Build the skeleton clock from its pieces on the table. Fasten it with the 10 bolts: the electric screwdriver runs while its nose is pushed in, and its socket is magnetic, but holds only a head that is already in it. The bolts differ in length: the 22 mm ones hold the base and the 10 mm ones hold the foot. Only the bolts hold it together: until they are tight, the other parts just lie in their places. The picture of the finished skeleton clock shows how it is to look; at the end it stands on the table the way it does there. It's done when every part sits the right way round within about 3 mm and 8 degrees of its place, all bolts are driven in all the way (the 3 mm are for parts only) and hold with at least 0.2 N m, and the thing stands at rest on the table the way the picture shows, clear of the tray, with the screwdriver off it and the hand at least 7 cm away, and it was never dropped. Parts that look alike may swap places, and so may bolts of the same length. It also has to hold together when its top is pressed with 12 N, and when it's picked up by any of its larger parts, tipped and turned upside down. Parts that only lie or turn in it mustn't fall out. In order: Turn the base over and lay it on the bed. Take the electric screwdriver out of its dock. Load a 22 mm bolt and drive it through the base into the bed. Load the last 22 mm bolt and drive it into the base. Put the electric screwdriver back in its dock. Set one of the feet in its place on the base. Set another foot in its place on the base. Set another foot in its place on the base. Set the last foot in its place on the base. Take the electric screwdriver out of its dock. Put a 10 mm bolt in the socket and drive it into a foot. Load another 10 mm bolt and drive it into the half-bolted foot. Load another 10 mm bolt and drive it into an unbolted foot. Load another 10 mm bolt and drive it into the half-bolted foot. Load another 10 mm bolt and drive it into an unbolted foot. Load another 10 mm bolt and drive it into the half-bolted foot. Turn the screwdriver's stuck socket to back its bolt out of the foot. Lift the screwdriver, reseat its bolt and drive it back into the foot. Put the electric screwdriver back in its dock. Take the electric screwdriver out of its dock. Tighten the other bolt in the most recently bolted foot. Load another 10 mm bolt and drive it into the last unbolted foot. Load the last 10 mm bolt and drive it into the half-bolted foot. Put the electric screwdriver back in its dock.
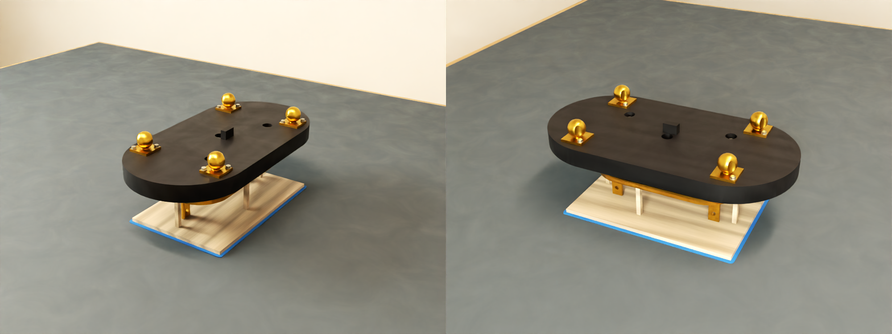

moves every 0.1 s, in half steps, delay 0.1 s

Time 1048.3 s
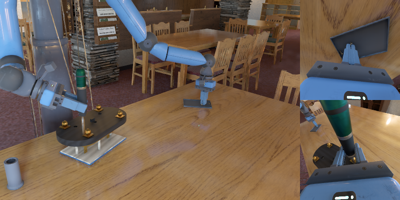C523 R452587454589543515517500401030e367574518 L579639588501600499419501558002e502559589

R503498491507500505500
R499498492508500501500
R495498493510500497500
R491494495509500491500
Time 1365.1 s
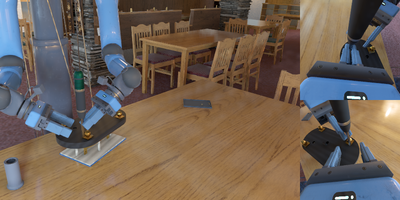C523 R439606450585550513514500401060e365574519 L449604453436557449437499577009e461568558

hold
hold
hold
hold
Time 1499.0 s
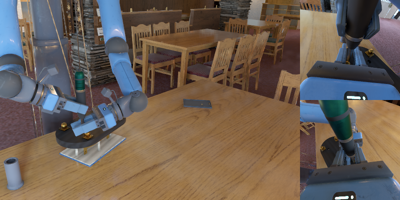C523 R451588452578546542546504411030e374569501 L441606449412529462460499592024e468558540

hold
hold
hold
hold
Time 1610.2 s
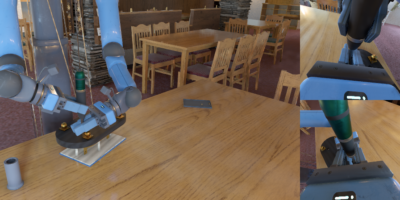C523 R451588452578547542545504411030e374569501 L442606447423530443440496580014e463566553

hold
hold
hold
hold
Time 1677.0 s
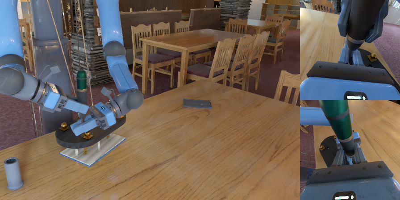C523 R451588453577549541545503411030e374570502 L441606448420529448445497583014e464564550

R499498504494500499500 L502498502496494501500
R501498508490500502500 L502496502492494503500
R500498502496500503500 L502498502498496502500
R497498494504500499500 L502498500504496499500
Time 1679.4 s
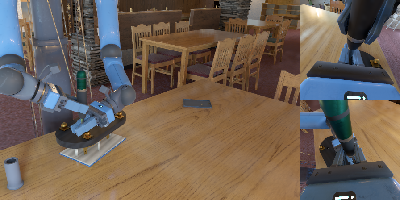C523 R451588453577549541545503411030e374570502 L443606446434529430427496568014e459569561

R499498504494500499500 L502498502494496501500
R501498508490500502500 L504498501492494501500
R502498502496500503500 L504498501498494500500
R499498494504500499500 L502500500504494499500
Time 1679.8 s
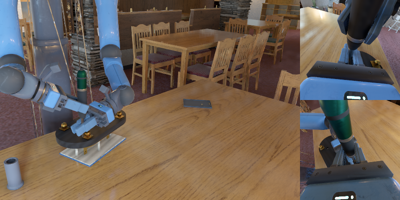C523 R451588453577550539545501411030e374570503 L443606446437526427424498565014e459570563

R497496490507500495500 L502500498504494497500
R495496495 L500500500501494496500
R498496502494500499500 L500498502496496499500
R501496506490500502500 L503498504492496501500
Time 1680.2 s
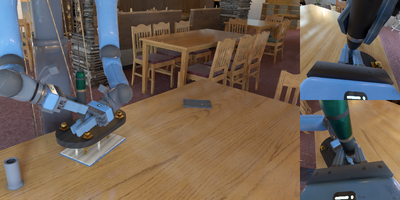C523 R451588453577548541546503411030e374569501 L443606446440529425421497562014e458570564

R500496502496500501500 L502498502498494500500
R499496494504500499500 L502500500504494499500
R495496491506500497500 L500500500504496497500
R495496495503502495500 L500500500499496496500
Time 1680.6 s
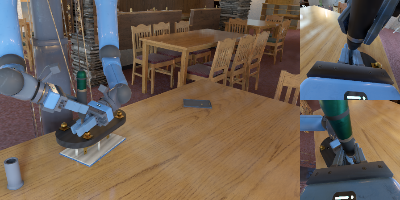C523 R451588453577549541546503411030e374570501 L444606446443529423419496559014e457571565

R499498504494502499500 L500500502494494499500
R501498508490500502500 L502498502492494501500
R500498502496500503500 L502500502498494500500
R499498494504500499500 L502502500504494499500
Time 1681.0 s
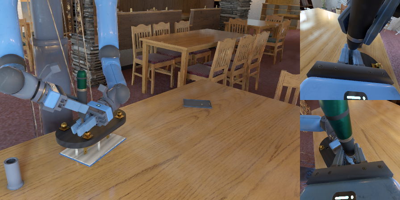C523 R451588453577550540545501411030e374570502 L444606446446526420417497555014e457571567

R495498493507500495500 L502502498504496497500
R493498495 L500502500501496496500
R497498505494500499500 L500500502496494499500
R499500508490500502500 L502498502494494501500
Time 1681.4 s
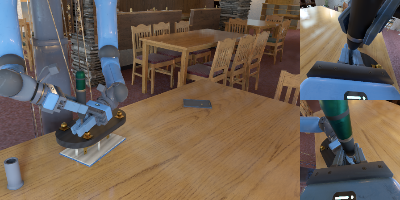C523 R451588453577548541546503411030e374569501 L444606445449529419415497552014e456571568

R498500502496500503500 L502500502498494500500
R497498496504500501500 L502500500504494499500
R495498493508500497500 L500502500504494497500
R493498495505500495500 L500500500501494496500
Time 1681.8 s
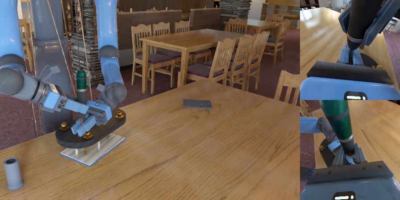C523 R451588453577549541546502411030e374570502 L444606445452529417413496549014e455572570

R497500505496500499500 L500498502496496499500
R499500508490502503500 L500498502494496501500
R498500502496500503500 L502498500498494502500
R497500496504500501500 L502500498504494499500
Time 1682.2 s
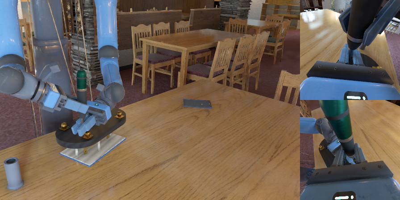C523 R451588453577550539545500411030e374570503 L445606445456527414411497545014e455572571

R497500496506500499500 L502500498
R496500499 L502498498500496498500
R498500500500500502500 L502498500498496500500
R500502500
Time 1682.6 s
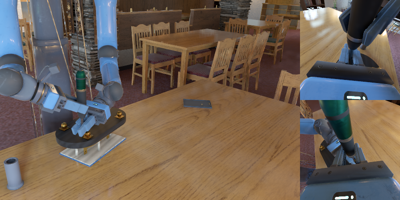C523 R451588453577549540545502411030e374570502 L445606445459529414409497542014e454572572

R500502500500500502500
hold
hold
hold
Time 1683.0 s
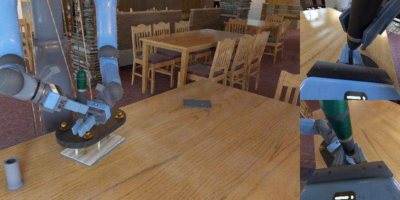C523 R451588453577549540545503411030e374570502 L445606445459528413409496542014e454572572

hold
hold
hold
L502498500500500500514
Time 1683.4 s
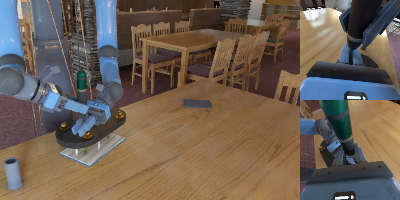C523 R451588453577549540545502411030e374570502 L445606445459528413409496542014e454572572

R498500500 L500498500500500500505
L498500502498508498500
R500500500 L494500503498524498500
L491500505500536500500
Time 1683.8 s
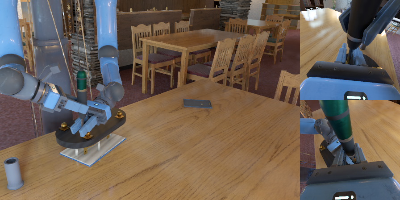C523 R451588453577550540545503411030e374570502 L445606445455528415411497546019e454572571

L491496505500540500500
R500498500 L491498505500538500500
L493500507500538500500
R500498500498500500500 L493502509500540500500
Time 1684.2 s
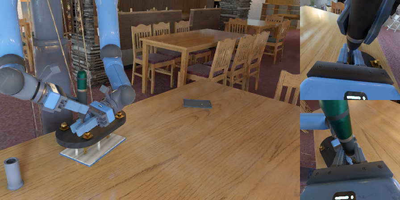C523 R451588453577550540545503411030e374570502 L443606446433527431428497570019e459569561

L493500509500540500500
R500498500 L493500509500538500500
L493498509502538500500
L495498509502530498500
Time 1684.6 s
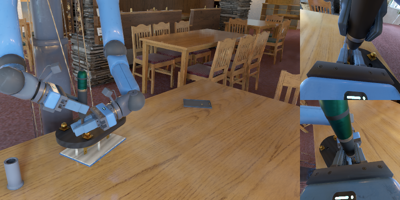C523 R451588453577550540545503411030e374570502 L441606448415527454451497587019e465562547

L499498504500514498500
L498500502500504500500
hold
L500498500500500500481
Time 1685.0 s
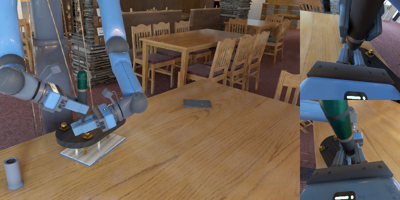C523 R451588453576550540545503411030e374570502 L441606449411527463461498592019e469557539

L500500500
hold
hold
hold
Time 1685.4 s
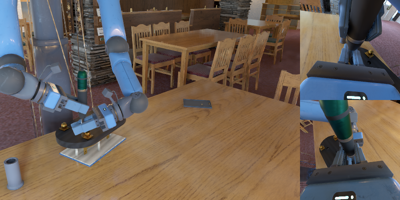C523 R451588453577550540545503411030e374570502 L441606449411527463461498592014e469557539

hold
hold
hold
hold
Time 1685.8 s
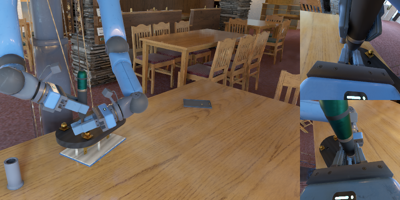C523 R451588453577550540545503411030e374570502 L441606449411527463461498592014e469557539

hold
hold
hold
hold
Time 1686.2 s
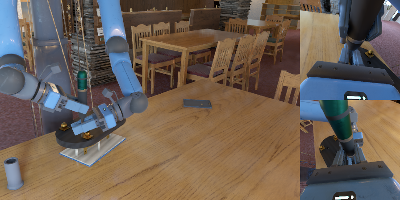C523 R451588453576550540545503411030e374570502 L441606449411527463461498592014e469557539

hold
hold
hold
hold
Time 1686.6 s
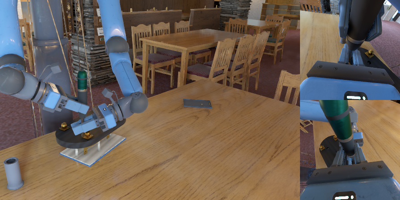C523 R451588453577550540545503411030e374570502 L441606449411527463461497592014e469557539

R498498498502500498500 L500500500502496498500
R496498499501500496500 L500500498502494498500
R494498503497500494500 L498500500500494498500
R497498505493500497500 L500500500496494499500
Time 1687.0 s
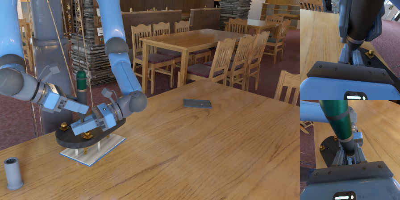C523 R451588453577549541545503411030e374570501 L441606449413529461458497591014e468558541

R499498506492500499500 L500500500496496501500
R499498504496500501500 L500500498498496502500
R500498498502500502500 L500500498502494502500
R499498494506498501500 L499500496504494501500
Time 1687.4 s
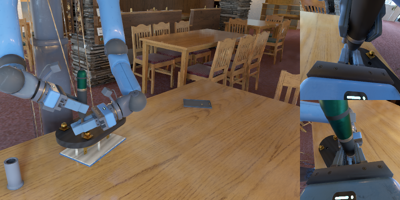C523 R451588453577550539545500411030e374570503 L441606449414527457455499589014e467560544

R495498491508498497500 L498500498506494499500
R493498495505500495500 L498500498502494498500
R494498503497502496500 L500500500498496498500
R495498507491502497500 L500498500494496501500
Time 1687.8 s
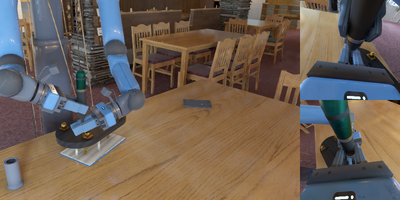C523 R451588453577548541546503411030e374569501 L441606448416529454451497587014e466562546

R497500509492500501500 L500498500494494501500
R501500504 L502500498498494502500
R500500498502498502500 L502500498502494502500
R497500494506498501500 L499502496506494501500
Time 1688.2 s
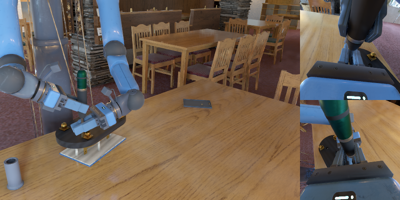C523 R451588453577550539545500411030e374570503 L441606448418527450448499585014e465563548

R495498493510500498500 L499502496506496499500
R493498495506500497500 L498502498502496498500
R494500503497500496500 L498500500498494498500
R497500507494502499500 L500500500494494501500
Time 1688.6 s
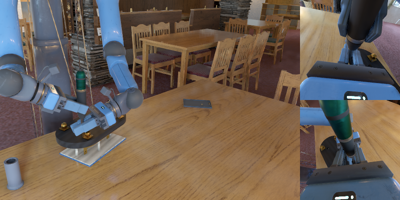C523 R451588453577548541546503411030e374569501 L442606448420529448444497583014e464564550

R501502508492502501500 L500500500494496501500
L500500500498494502500
R502500500502498502500 L500500498502494502500
R499500496506498501500 L500502498506496501500
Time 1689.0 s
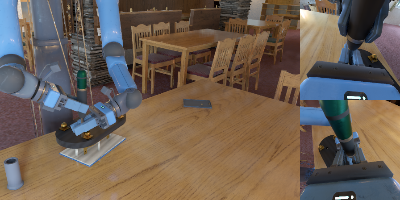C523 R451588454577550539545500411030e373570503 L442606448422527443441499581014e463565552

R497498492510500497500 L499502496506496499500
R495498497 L500502498502494498500
R496498503497500496500 L500500500496494499500
R497498507494500499500 L500500502494494499500
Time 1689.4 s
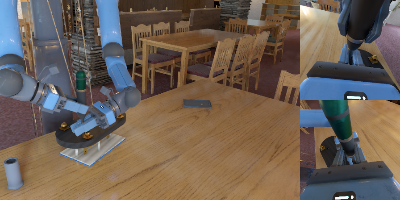C523 R451588453577549541545503411030e374569501 L442606447424529441438497578014e463566553

R499498508492500501500 L502498502494494501500
R501498504 L502498500498496502500
R500496498502500502500 L502500498502496502500
R499498494506500501500 L499500496504494499500
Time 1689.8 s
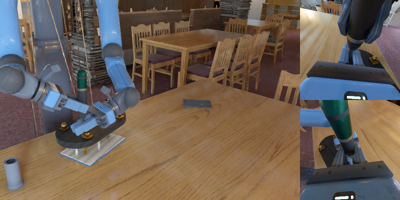C523 R451588454577551539545500411030e374570503 L442606447426527438435498576014e462567556

R495498493510500497500 L499500496506494499500
R493498495 L500500498502494498500
R494498503497500496500 L500498500496494499500
R495498507494500499500 L500498502494494501500
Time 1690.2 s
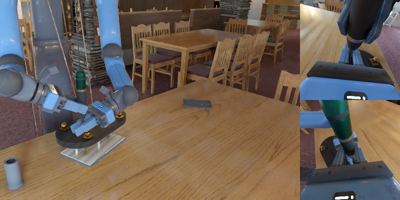C523 R451588453577548541546503411030e374570501 L442606447429529436432497573014e461568557

R497498509492500501500 L502498502494494501500
R499500504496500503500 L502498502498496502500
R498500498502500502500 L500500500502496502500
R497500494506500501500 L500500498504494499500
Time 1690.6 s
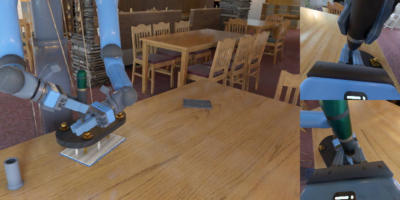C523 R451588454577550539545500411030e373570503 L443606447431527432429498571014e460569560

R495498491510500498500 L500502498506494499500
R495498495506500497500 L500500500502494498500
R494498501497500496500 L500500502498494498500
R497498505494500499500 L501498504494494499500
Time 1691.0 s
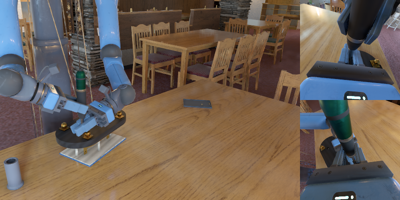C523 R451588453577548541546502411030e374570501 L443606446435529430426497568014e459569561

R499500506492500501500 L503498504494496501500
R501500504496500503500 L502500502498496502500
R499498496502500502500 L502500500502494502500
R497498492506500501500 L502500498504494499500
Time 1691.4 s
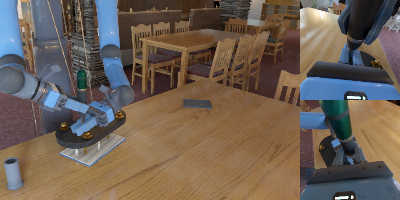C523 R451588454577550539546500411030e374570503 L443606446437527427424498565014e458570563

R495498491510500498500 L502500498504494499500
R493498495506502497500 L502498500502494498500
R494498503498502498500 L500498502498496498500
R497498507494500499500 L500498502494496499500
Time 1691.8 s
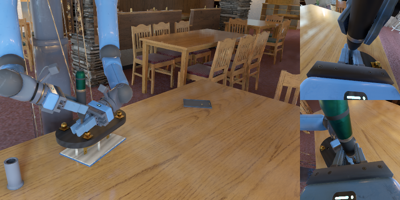C523 R451588453578548541545502411030e374570501 L443606446440529425421497562014e458570564

R499500508492500501500 L502498502494494501500
R501500504496500503500 L502498500498494502500
R500500498502500502500 L502498498502494500500
R499500494508500501500 L502500498504494499500
